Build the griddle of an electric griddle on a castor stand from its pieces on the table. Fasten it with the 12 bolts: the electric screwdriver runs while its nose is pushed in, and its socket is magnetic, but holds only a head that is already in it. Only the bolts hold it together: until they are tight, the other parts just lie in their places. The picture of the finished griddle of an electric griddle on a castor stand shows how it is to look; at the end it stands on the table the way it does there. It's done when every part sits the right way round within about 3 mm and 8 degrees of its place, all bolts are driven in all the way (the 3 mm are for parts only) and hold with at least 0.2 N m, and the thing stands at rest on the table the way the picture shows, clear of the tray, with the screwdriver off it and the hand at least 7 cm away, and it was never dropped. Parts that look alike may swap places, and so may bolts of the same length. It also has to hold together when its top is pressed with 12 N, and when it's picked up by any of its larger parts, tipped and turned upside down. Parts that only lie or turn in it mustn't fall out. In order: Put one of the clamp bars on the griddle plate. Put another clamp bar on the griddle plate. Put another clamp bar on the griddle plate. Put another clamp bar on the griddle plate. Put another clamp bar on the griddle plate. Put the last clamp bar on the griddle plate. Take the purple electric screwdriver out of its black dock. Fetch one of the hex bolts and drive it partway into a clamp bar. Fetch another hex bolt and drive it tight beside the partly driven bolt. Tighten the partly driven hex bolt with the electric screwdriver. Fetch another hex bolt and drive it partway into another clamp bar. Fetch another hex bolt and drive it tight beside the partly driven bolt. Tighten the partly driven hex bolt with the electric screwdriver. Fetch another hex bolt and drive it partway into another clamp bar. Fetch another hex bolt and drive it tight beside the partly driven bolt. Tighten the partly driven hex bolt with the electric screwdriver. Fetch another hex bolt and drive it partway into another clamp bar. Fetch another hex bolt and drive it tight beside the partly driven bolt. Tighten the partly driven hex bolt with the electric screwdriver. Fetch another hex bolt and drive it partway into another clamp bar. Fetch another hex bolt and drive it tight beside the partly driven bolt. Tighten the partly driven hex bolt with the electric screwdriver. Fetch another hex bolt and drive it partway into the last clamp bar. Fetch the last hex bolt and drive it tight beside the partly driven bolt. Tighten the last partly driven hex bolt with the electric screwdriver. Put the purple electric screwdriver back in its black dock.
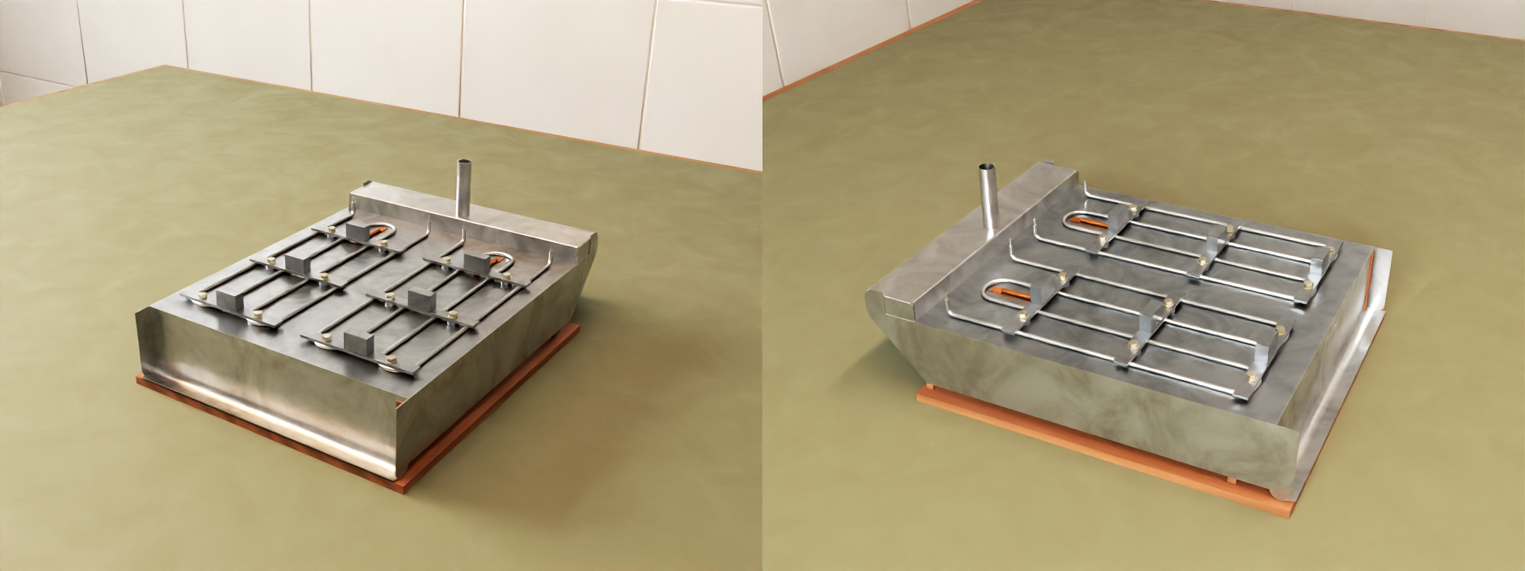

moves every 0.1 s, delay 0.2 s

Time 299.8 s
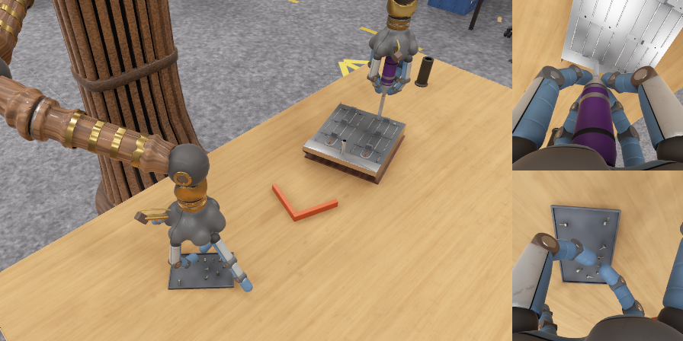C543 R469712402499600500563500578013t500484663i646500658m500516662r354500658e373609427 L597677529500600495418497443020t500521677i524500678m502481677r484500677e562624630

L498500498t503483490
L500500498t503483490
Lt503483490
L501500500t503483490
L500501502t503483490
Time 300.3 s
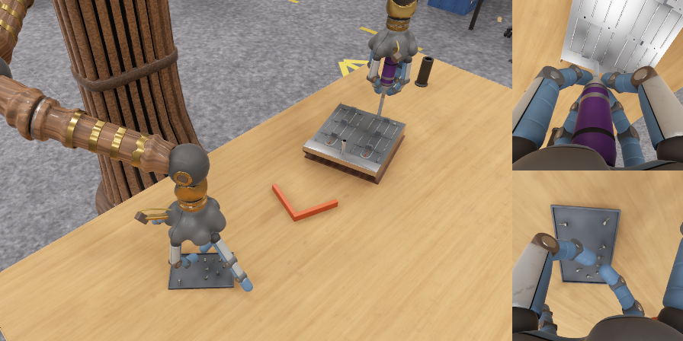C543 R469712402499600500563500578013t500484663i646500658m500516662r354500658e373608427 L596677529500600496418498443020t500521677i524500678m502481677r484500677e562623629

L499502502t503483490
L499503502t503483490
L499503501t503483490r519490488
L499504501t503483490
Lt503483490
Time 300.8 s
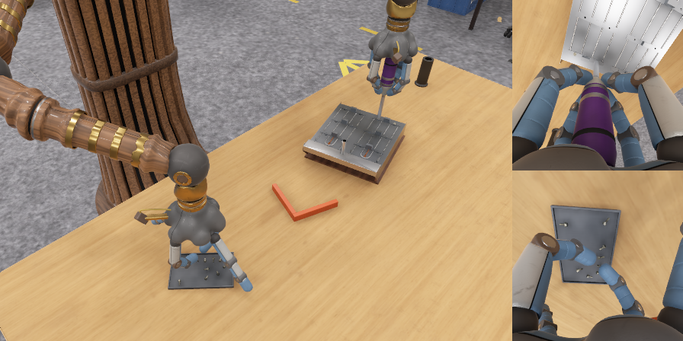C543 R469712402499600500563500578013t500484663i646500658m500516662r354500658e373608427 L597678529500600496418498443020t500521677i524501678m502481677r484500677e562623629

L499503501t503483490
Lt503483490
L499503501t503483489i465508476
Lt503483489
L499503501t503483489
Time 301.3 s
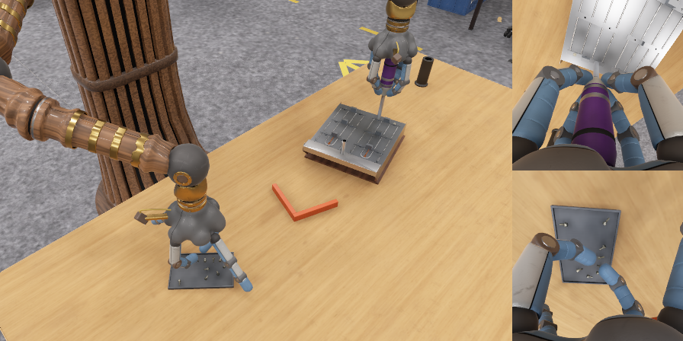C543 R469712402499600500563500578013t500484663i646500658m500516662r354500658e373608427 L597678529500600495418498443020t500521677i524501678m502481677r484500677e562624629

Lt503483490
L499503501t503483490r519491488
Lt503483490
Lt503483489
L499503501t503483489i465507476
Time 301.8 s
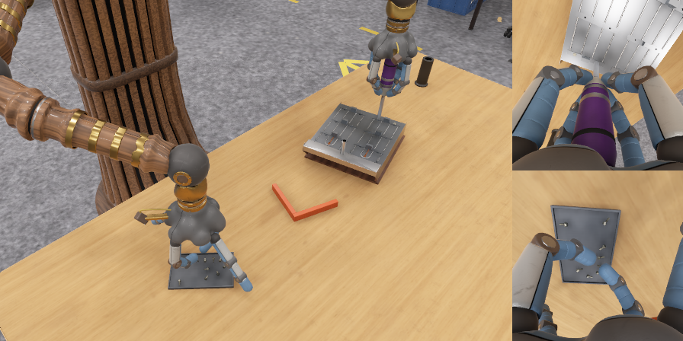C543 R469712402499600500563500578013t500484663i646500658m500516662r354500658e373608427 L597679529500600495418498443020t500521677i524501678m502481677r484500677e561624629

Lt503483489
L499503501t503483490
Lt503483490
Lt503482490
L499502501t503482490
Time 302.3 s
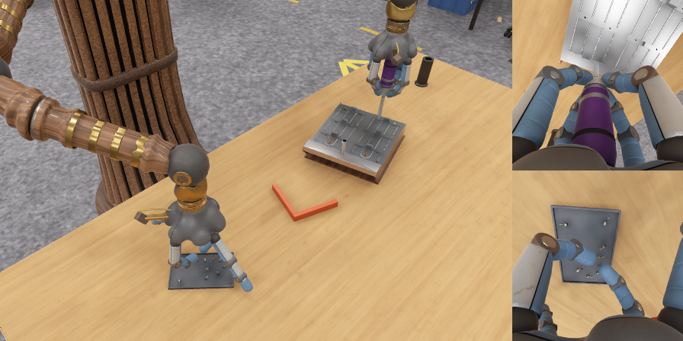C543 R469712402499600500563500578013t500484663i646500658m500516662r354500658e373608427 L597679529500600495418498443020t500521677i524501678m502481677r484500677e561624629

Lt503482489
Lt503482489
Lt503482489
Lt503482489i465510476r519489488
Lt503482489
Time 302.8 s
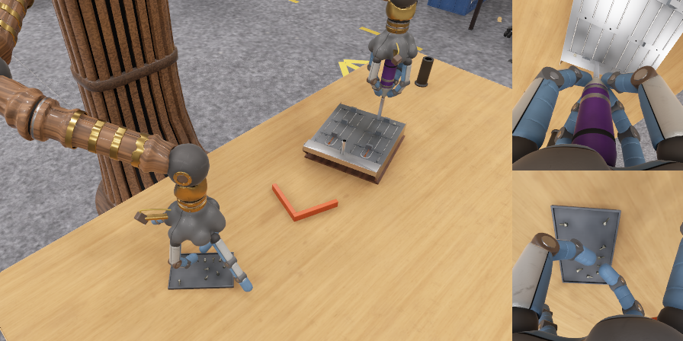C543 R469712402499600500563500578013t500484663i646500658m500516662r354500658e373608427 L597679528500600495418497442020t500521677i523498678m499481677r483502678e561624629

Lt503482489
Lt503482489
Lt503482489
L499500501t503482489
L498496501502501500500t503482489
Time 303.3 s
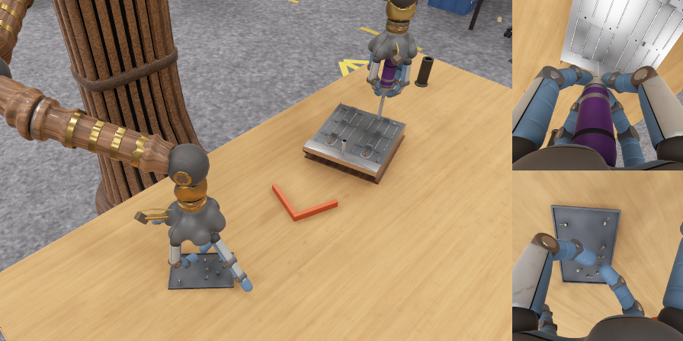C543 R469712402499600500563500578013t500484663i646500658m500516662r354500658e373608427 L597679529500600495418498443020t500521677i524500678m501481677r483500677e561624629

L498492501t503482489
L498490502t503482489m501523486
L499486503t503482489
L500485505t503482489r518492488
L500489504t503482489
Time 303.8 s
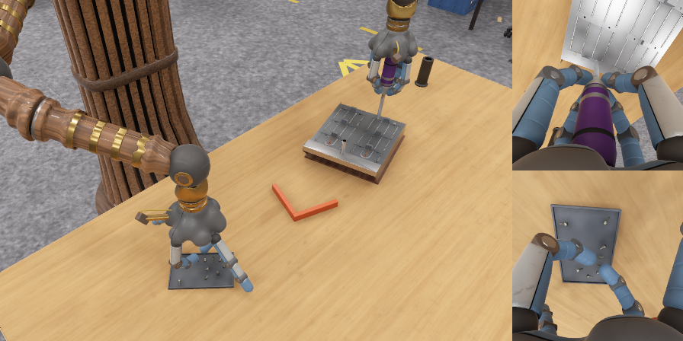C543 R469713402499600500563500578013t500484663i646500658m500516662r354500658e373608427 L596677529500600497418498443021t500521677i524501678m501481677r483500677e562623629

L500494503t503482489
L500497501501500501500t503482489i464507476r518492489
Lt503482489e503495496
L499498501500500500500t503482489
Lt503482489
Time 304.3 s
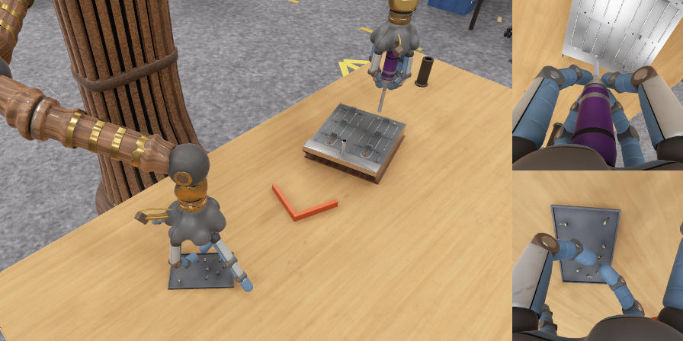C543 R469712402499600500563500578013t500484663i646500658m500516662r354500658e373608427 L597673530499600498418498443021t500521677i524501678m501481677r483500677e563621629

Lt503482489i464507475
Lt503482489r518493489
L499498500t503482489
Lt503482489
Lt503482489
Lt503482489
Lt503482489
Lt503482489
Lt503482489
Lt503482489i464506475
Lt503482489
Lt503482489
Lt503482489
Lt503482489
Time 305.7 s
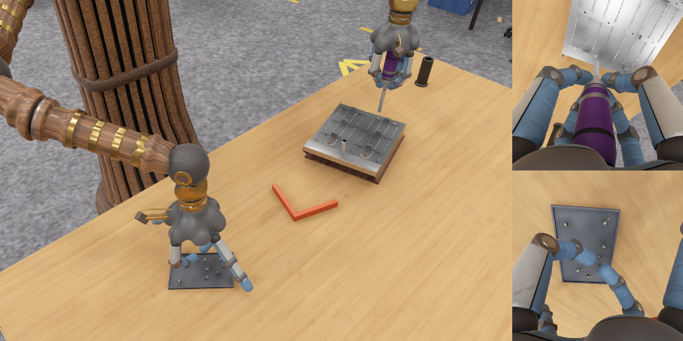C543 R469712402499600500563500578013t500484663i646500658m500516662r354500658e373608427 L597673530500600497418498443021t500521677i524500678m501481677r483500678e563621630

Lt503482489
Lt503482489r518494490
Lt503482489
Lt503482489
Lt503482489
Lt503482489
Lt503482489
Lt503482489
Lt503482489
Lt503482489
Lt503482489
Lt503482489
Lt503482489
Lt503482489
Lt503482489
Lt503482489
Lt503482489
Lt503482489
Lt503482489r517495490
Lt503482489
Lt503482489
Lt503482489i464505475
Lt503482489
Lt503482489
Lt503482489
Lt503482489
Lt503482489
Lt503482489
Lt503482489
Lt503482489
Lt503482488
Lt503482488m501522486
Lt503482489i463506474
Lt503482489
Lt503482489
Lt503482489
Lt503482489
Lt503482489
Lt503482489
Lt503482489
Lt503482489
Lt503482489i463505474
Lt503482489r517495490
Lt503482489m502522486
Lt503482489
Lt503482489
Lt503482489
Lt503482489
Lt503482489
Lt503482489
R499500501 Lt503482489
R498503501 Lt503482489
R497506502 Lt503482489
R496510502e502504501 Lt503482489
R495512502 Lt503482489
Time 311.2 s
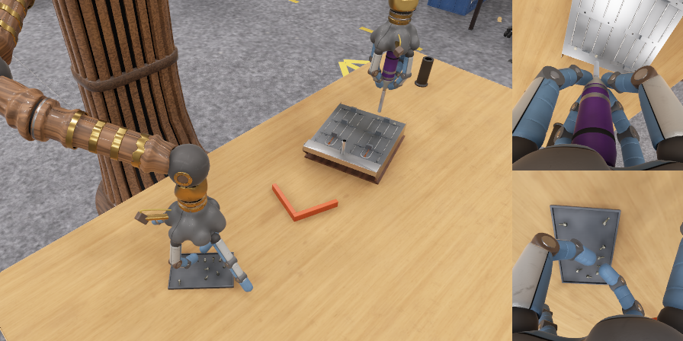C543 R469713403499600500563500578013t500484663i646500658m500516662r354500658e373609427 L597673530500600497418498443021t500521677i524500678m501481677r483500678e563621630

R496511502499499499500 Lt503482489
R498509502 Lt503482489
R498506501500500500500 Lt503482489r517496490
R499503501 Lt503482489
Lt503482489
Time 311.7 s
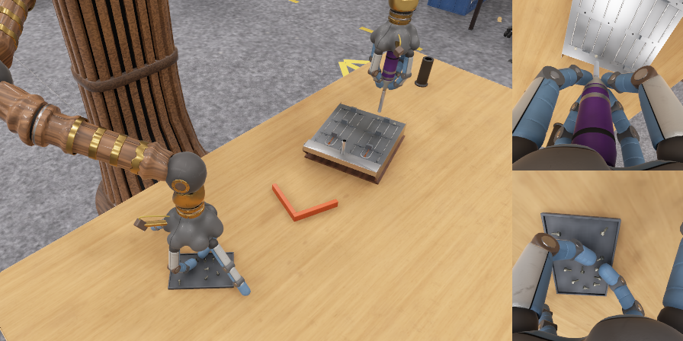C543 R467719403500600500562500578013t500484663i646500658m500516662r354500658e372612428 L597673530500600497418498443021t500521677i524500678m501481677r483500678e563621630

Rt500501500 Lt503482489m502522487
Rt500505500m500497501 Lt503482489
Lt503482489
Rt500505500m500497501 Lt503482489
Rt500505500m500496501 Lt503482489
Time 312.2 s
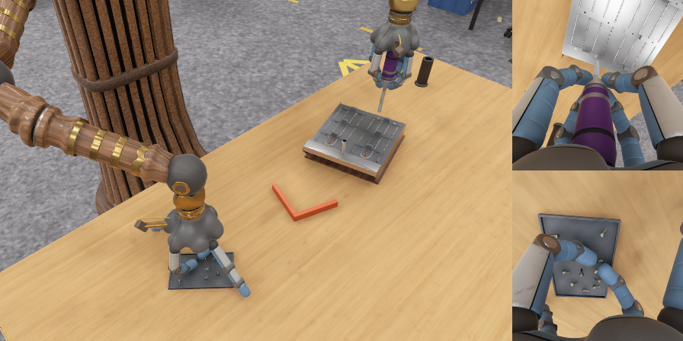C543 R467720404499600500563500578007t500486663i646500658m500514662r354500658e372612428 L597673530500600497418498443021t500521677i524500678m501481677r483500678e563621630

Rt500505500m500496501 Lt503482489
Rt500504500m500496500 Lt503482489
Rt500500499m500499499 Lt503482489
Rt500502498i497500503m500496497r503500503 Lt503482489
Rt500502498i494500505r506500505 Lt503482489
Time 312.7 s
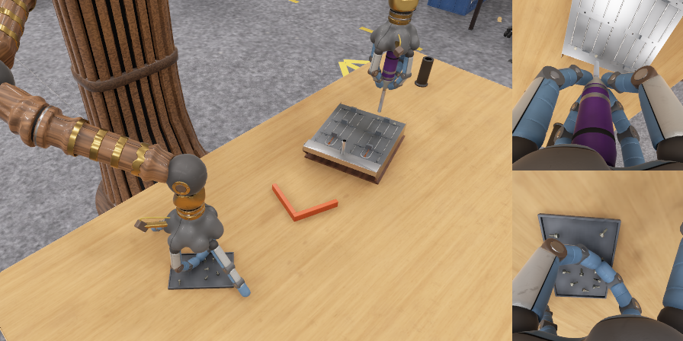C543 R467720404499600500563500578000t500493663i646500658m500509663r354500658e372612428 L597673530500600497418498443021t500521677i524500678m501481677r483500678e563621630

Ri492500506r508500506 Lt503482489
Ri493500505r507500505 Lt503482489
R499498500t500502499i492500506r508500506 Lt503482489
R499497500i492500505r508500505 Lt503482489
R499494500i493500505r507500505 Lt503482489
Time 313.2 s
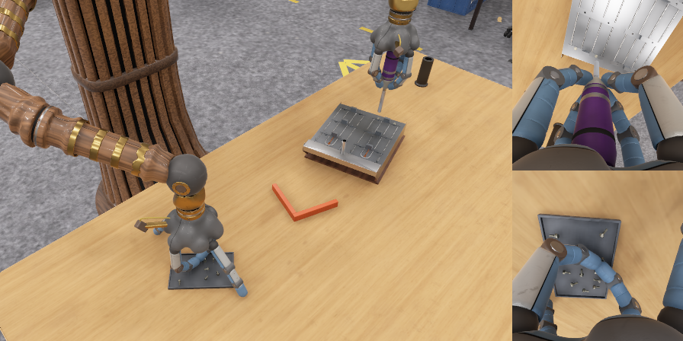C543 R467720404499600500563500578000t500493662i637500665m500508662r363500665e372612428 L597673530500600497418498443021t500521677i524500678m501481677r483500678e563621630

R500490500i497500502m500497498r504500502 Lt503482489r516495490
R501487500t500501499r501500501 Lt503482489
R502487499i501500499r499500499 Lt503482489
R503488498r498500499 Lt503482489
R503491499i502500499 Lt503482489
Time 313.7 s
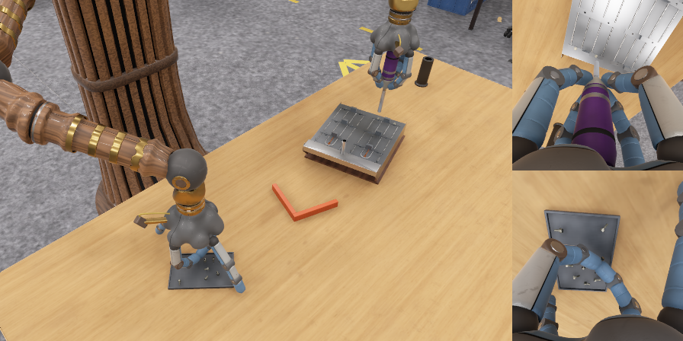C543 R468716403499600500563500578000t500493662i630500670m500508662r370500669e372610427 L597673530500600497418498443021t500521677i524500678m501481677r483500678e563621630

R502494499 Lt503482489
R500496500 Lt503482489
Rm500498499r499500499 Lt503482489
Lt503482489
Ri500500499 Lt503482489
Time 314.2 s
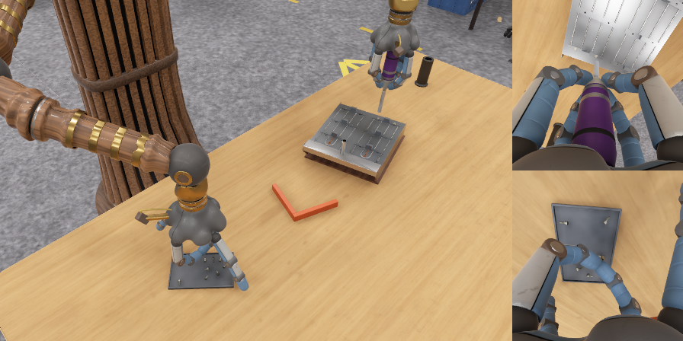C543 R469712402499600500563500578000t500493662i632500668m500508662r368500668e373609427 L597673530500600497418498443021t500521677i524500678m501481677r483500678e563621630

Lt503482489
Ri501500499 Lt503482489
R499500501500502500500e505499500 Lt503482489
R499500503500506500500 Lt503482489
R500500505500511500500 Lt503482489
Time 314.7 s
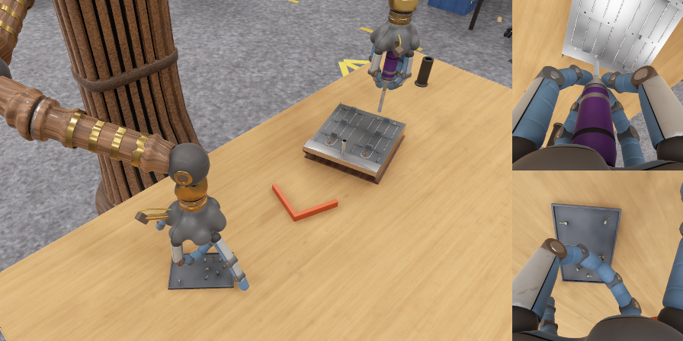C543 R469712402499600500563500578000t500493662i633500667m500508662r367500668e372609427 L597673530500600497418498443021t500521677i524500678m501481677r483500678e563621630

R500501507500516500500 Lt503482489
R500502509500521500500 Lt503482489r516496491
R500502511500524500500e502507503 Lt503482489
R500502511500524500500 Lt503482489m503522487
R500502509500524500500 Lt503482489
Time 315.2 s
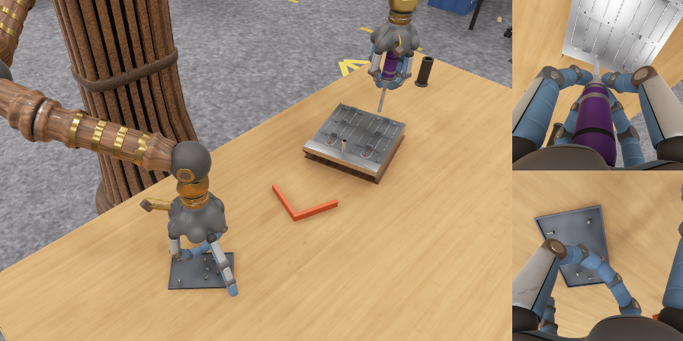C543 R469713406499600500583501556000t500493662i633500667m500508662r367500668e372610427 L597673530500600497418498443021t500521677i524500678m501481677r483500678e563621630

R499503509500523500500 Lt503482489
R499503510500522500500e501508503 Lt503482489
R500505508500518500500 Lt503482489
R500508506500514500500 Lt503482489
R500510504500509500500 Lt503482489
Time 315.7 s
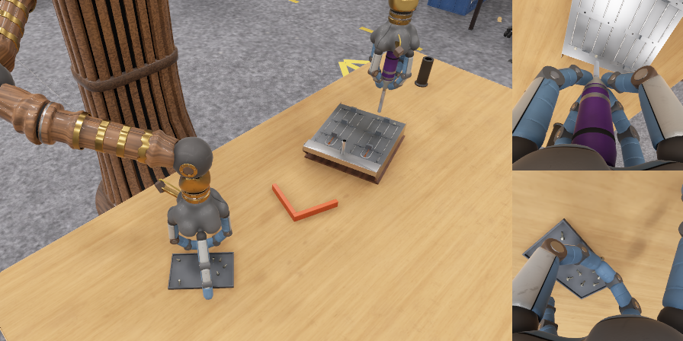C543 R470715411499600500599501515000t500493662i633500667m500508662r367500668e371615429 L597673530500600497418498443021t500521677i524500678m501481677r483500678e563621630

R500510502 Lt503482489
R499506501 Lt503482489
R499503501 Lt503482489
R498501501500500499500 Lt503482489
Lt503482489
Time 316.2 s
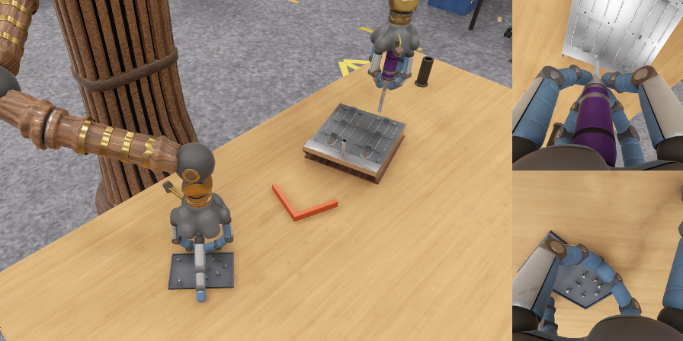C543 R470720412499600500600501504000t500493662i633500667m500508662r367500667e372618430 L597673530500600497418498443021t500521677i524500678m501481677r483500678e563621630

Lt503482489
Lt503482489
Lt503482489
Rt500501500 Lt503482489
Rt500501500m500499500 Lt503482489
Rt500499500m500501500 Lt503482489
Rt500498500m500502500 Lt503482489
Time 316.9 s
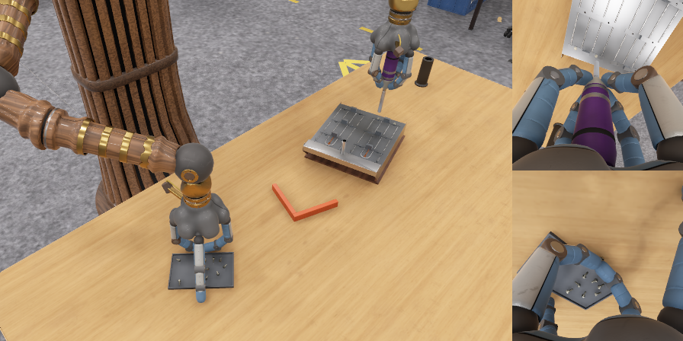C543 R470720412500600500600500504000t500493662i633500667m500508662r367500667e371619431 L597673530500600497418498443021t500521677i524500678m501481677r483500678e563621630

Rt500497500m500503500 Lt503482489
Rt500497500m500503500 Lt503482489
Rt500493500i504500497m500506500r496500498 Lt503482489
Ri509500494r493500495 Lt503482489
Ri511500492r492500494 Lt503482489
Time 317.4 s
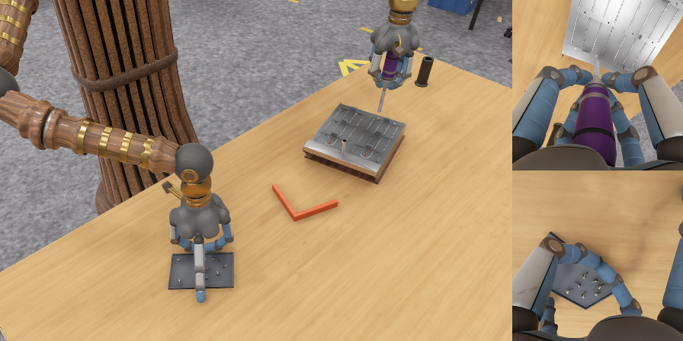C543 R470720412500600500600500504001t500490663i633500667m500511663r367500667e371619431 L597673530500600497418498443021t500521677i524500678m501481677r483500678e563621630

Ri508500493r492500493 Lt503482489
Rt500499500m500501500 Lt503482489
Ri502500498 Lt503482489
Ri505500496 Lt503482489
R500498500i505500496r499500499 Lt503482489
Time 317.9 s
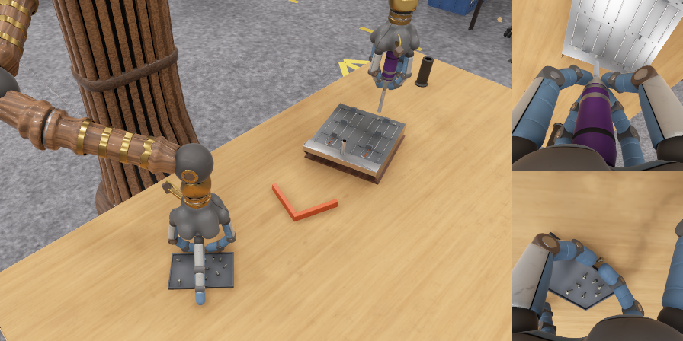C543 R470720412500600500600500504012t500484663i642500661m500516662r356500659e371619431 L597673530500600497418498443021t500521677i524500678m501481677r483500678e563621630

R500497500 Lt503482489i463505473
R500494500 Lt503482489
R499490500 Lt503482489
R499487498 Lt503482489
R500486497 Lt503482489
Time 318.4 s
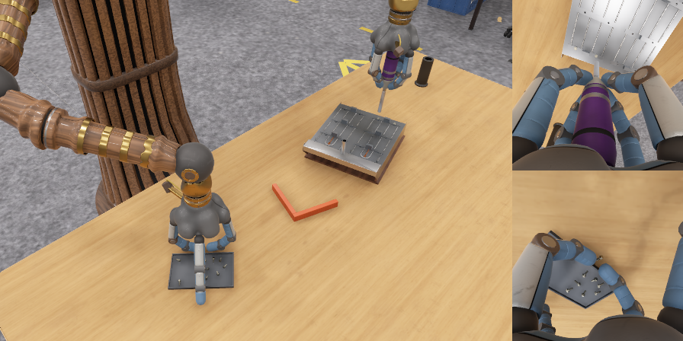C543 R470719412500600500600500504012t500484663i645500659m500516662r354500658e371618430 L597673530500600497418498443021t500521677i524500678m501481677r483500678e563621630

R500488497e505492497 Lt503482489
R499492497 Lt503482489
Lt503482489
Lt503482489
Lt503482489
